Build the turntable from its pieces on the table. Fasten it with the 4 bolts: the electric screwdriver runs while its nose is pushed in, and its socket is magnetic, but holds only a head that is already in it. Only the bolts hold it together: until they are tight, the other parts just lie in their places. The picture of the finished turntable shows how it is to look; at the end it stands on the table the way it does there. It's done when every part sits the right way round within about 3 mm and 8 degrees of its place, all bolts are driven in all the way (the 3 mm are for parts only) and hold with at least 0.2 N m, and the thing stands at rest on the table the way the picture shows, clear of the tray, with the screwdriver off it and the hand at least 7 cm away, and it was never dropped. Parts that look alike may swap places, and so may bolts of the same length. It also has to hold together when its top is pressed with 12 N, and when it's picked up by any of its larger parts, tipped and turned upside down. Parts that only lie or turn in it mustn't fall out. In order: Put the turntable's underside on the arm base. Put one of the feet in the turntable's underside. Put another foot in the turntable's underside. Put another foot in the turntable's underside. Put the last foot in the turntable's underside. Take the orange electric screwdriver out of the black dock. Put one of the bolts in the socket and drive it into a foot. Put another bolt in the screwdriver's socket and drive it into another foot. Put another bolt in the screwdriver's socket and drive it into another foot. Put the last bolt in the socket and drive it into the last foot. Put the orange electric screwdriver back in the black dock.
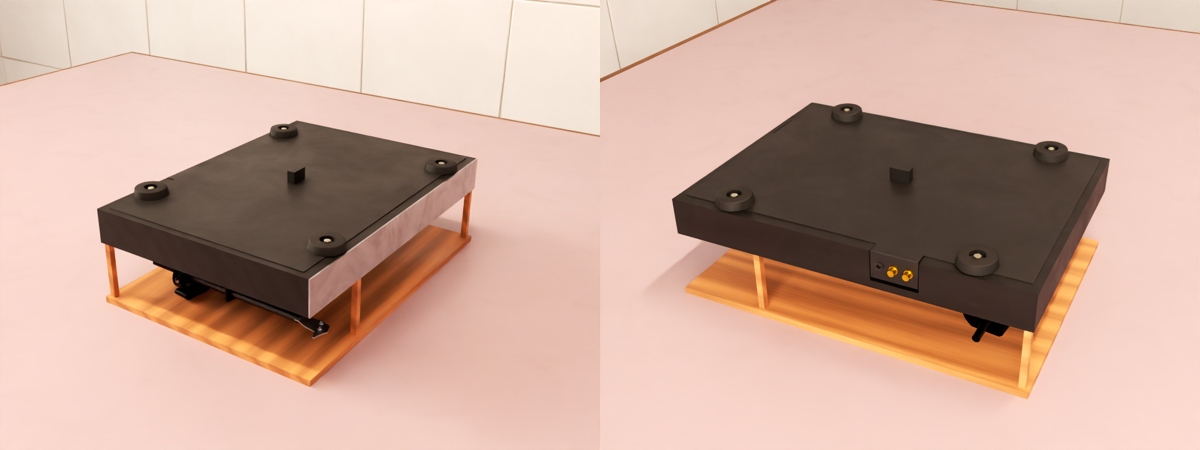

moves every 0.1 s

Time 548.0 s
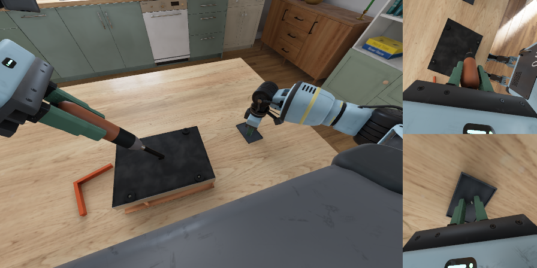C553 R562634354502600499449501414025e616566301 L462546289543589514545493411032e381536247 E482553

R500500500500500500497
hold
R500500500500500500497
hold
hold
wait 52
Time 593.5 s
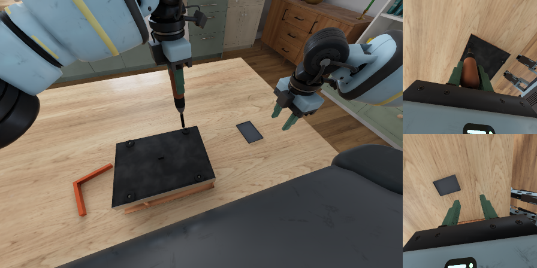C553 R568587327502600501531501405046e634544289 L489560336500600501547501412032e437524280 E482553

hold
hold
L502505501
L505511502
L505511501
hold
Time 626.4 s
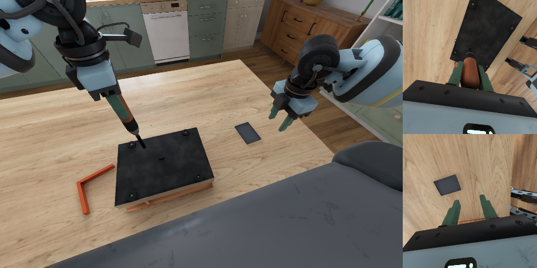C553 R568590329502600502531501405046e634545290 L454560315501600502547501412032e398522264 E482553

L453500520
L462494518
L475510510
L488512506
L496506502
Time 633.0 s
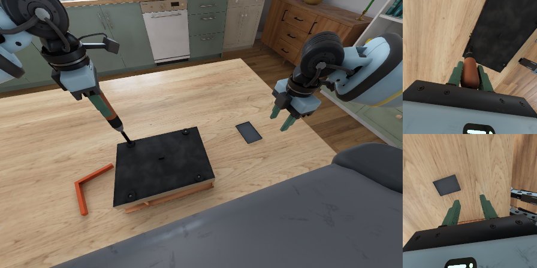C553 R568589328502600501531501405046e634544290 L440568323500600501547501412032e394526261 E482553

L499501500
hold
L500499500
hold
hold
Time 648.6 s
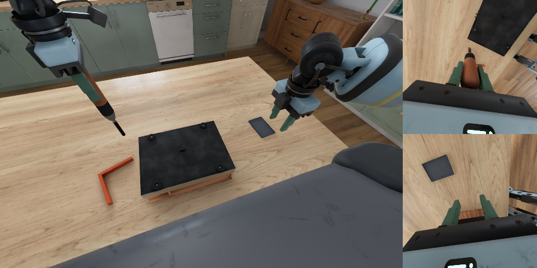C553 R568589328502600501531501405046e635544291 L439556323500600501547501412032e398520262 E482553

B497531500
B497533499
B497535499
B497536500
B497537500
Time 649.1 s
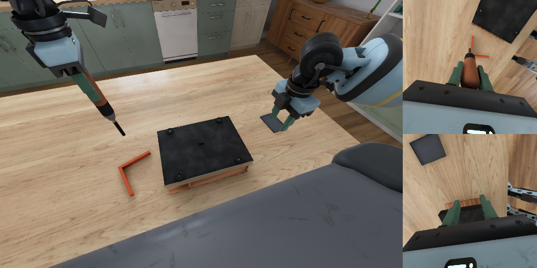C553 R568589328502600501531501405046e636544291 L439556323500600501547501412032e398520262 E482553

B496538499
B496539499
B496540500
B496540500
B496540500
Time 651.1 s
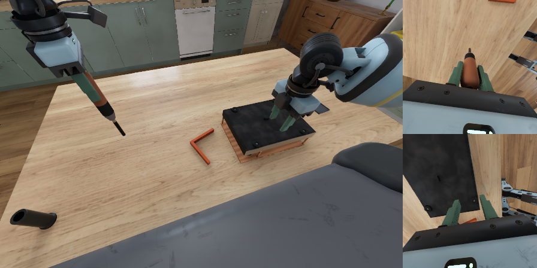C553 R568589328502600501531501405046e635545291 L439556323500600501547501412032e397520262 E482553

B498518500
B499515500
B499513500
B499510500
B499507500
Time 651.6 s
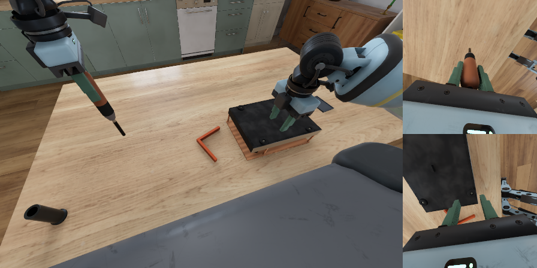C553 R568589328502600501531501405046e634544290 L439556323500600501547501412032e397520261 E482553

B500504500
hold
hold
hold
hold
hold
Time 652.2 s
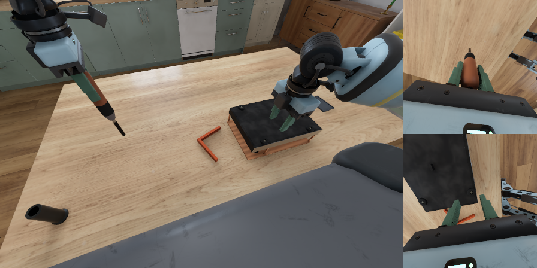C553 R568589328502600501531501405046e634544290 L439556323500600501547501412032e396520261 E482553

hold
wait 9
L498499498
L492500491
L484501482
L474502472
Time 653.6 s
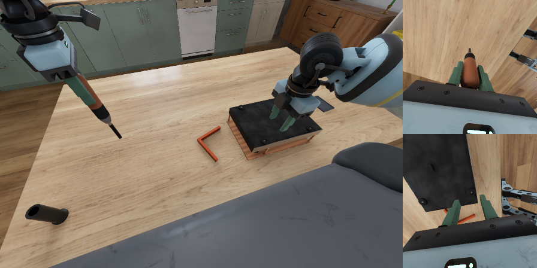C553 R568589328502600501531501405046e634544290 L436556319500600501547501412032e392521257 E482553

L467502465
L463503462
L463504461
L465504461
L467503462
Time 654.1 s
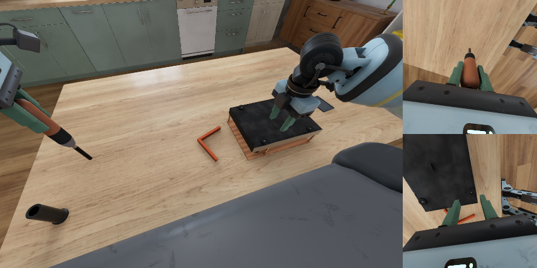C553 R568589328502600501531501405046e634544290 L417558299500600501547501412032e376525237 E482553

L466502462e480505455
L465502461499499500500
L464502461
L464503461
L464502461500500500500
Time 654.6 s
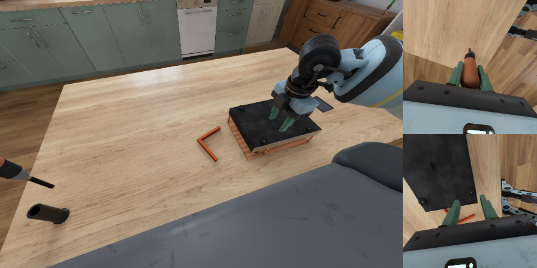C553 R568590329502600501531500405046e634545290 L398561279500600501547501412032e367530212 E482553

L468504464
L478509476
L489513488
L496509496
hold
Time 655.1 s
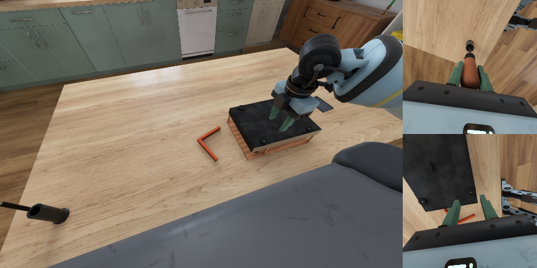C553 R568590329502600501531501405046e634545290 L387566268500600501547500412032e365534197 E482553

hold
hold
L500499500
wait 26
L500503500
L501511500
L501521499
L501528499
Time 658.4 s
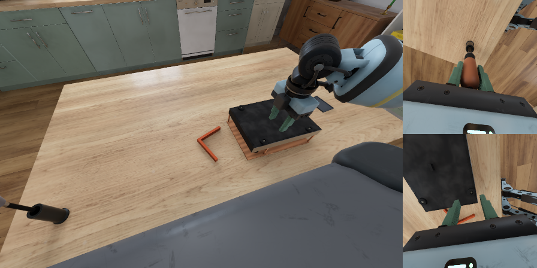C553 R568590329502600501531501405046e634545290 L387571268500600501547501412032e365535196 E482553

L501532499
L502533500
L501530500
L500525500
L500517500
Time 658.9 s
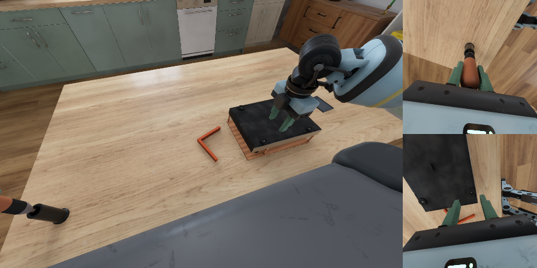C553 R568590329502600501531501405046e634545290 L388588267500600501547500412032e365539193 E482553

L500508500
hold
L500499500
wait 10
L499499500
L499500500
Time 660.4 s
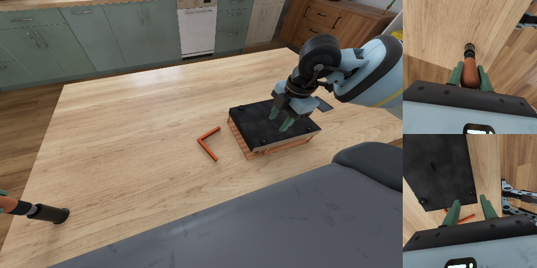C553 R568590329502600501531501405046e634545290 L387590267500600501547500412032e365539193 E482553

L500501500
L500501500
L500502500
L500504500
L500504499
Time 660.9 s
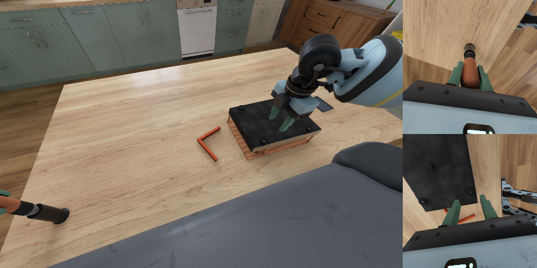C553 R568590329502600501531501405046e634545290 L387592267500600501547500412032e365540193 E482553

L501503499
L501502500
L500502500
L500502500
L500501500
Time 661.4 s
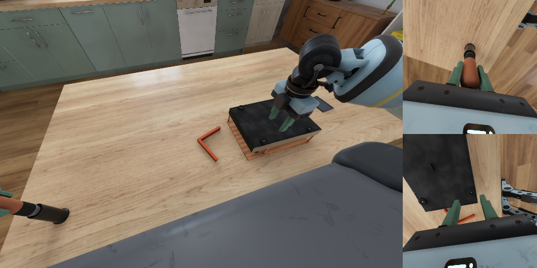C553 R568590329502600501531501405046e634545290 L387594267500600501547501412032e365540193 E482553

L500500500
hold
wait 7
L500500500500500500520
hold
hold
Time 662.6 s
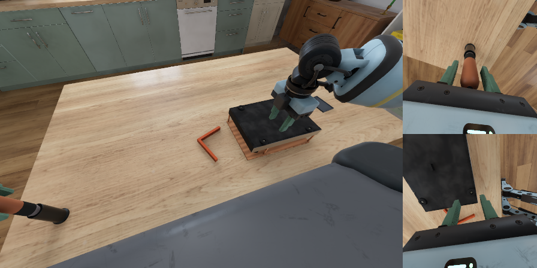C553 R568590329502600501531501405046e634545290 L387594268500600501547501412052e365540193 E482553

hold
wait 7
R500498500 L500498500
R500491500 L500490500
R500487500 L500479500
R500491500 L500468500
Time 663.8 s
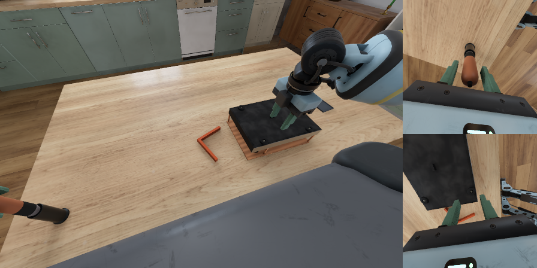C553 R568587329502600501531501405046e634544290 L387589267500600501547501412052e365539193 E482553

L501461501
L501458501e500489506
Re500502501 L500460500
L499467500e500491506
Re500504501 L500479499
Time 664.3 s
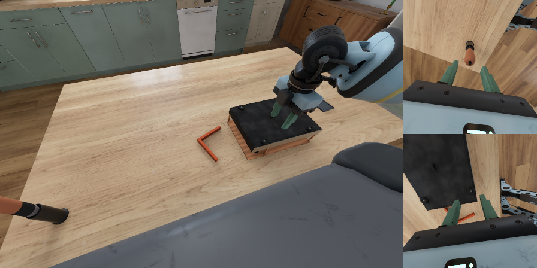C553 R568586328502600501531500405046e633544291 L387569267500600500547500412052e365536196 E482553

L500486501e500491501
Re499506501 L500501499
hold
hold
hold
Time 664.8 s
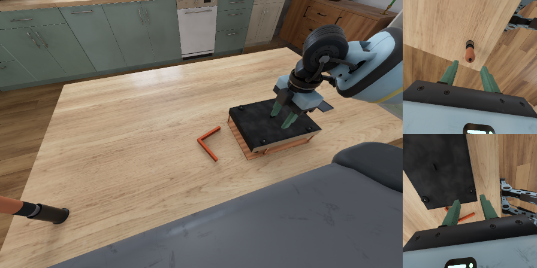C553 R568586329502600501531501405046e633544291 L387566268500600501547501412052e365535197 E482553

hold
hold
hold
hold
hold
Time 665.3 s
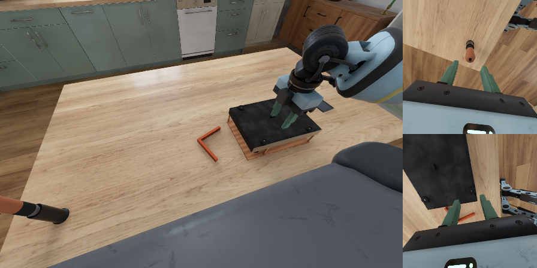C553 R568586329502600501531501405046e633544291 L387566268500600501547501412052e365535197 E482553

hold
hold
hold
hold
hold
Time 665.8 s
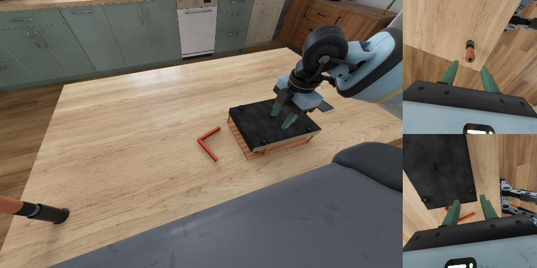C553 R568586329502600501531501405046e633544291 L387566268500600501547501412052e365535197 E482553

done
